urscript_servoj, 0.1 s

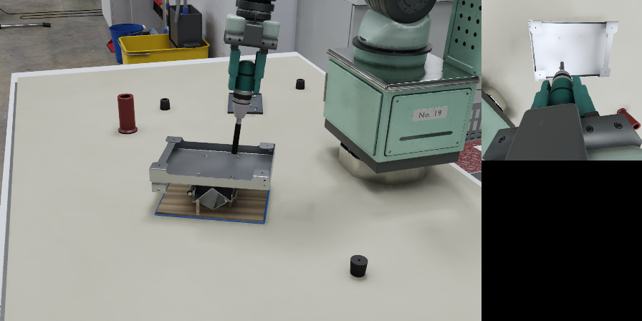R joints 4 16 10 139 9 17 -79, 341 23 228, 16 11 -98, 96 -26 12, 35. Camera 674 1009 591, -28 -85 -45, -95 31 2
servoj([0.0665, 0.2720, 0.1773, 2.4226, 0.1644, 0.2921, -1.3745])
rq_move(159)

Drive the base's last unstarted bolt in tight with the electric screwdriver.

servoj([0.2171, 0.2593, 0.2857, 2.4595, 0.1980, 0.2755, -1.5860])
rq_move(254)
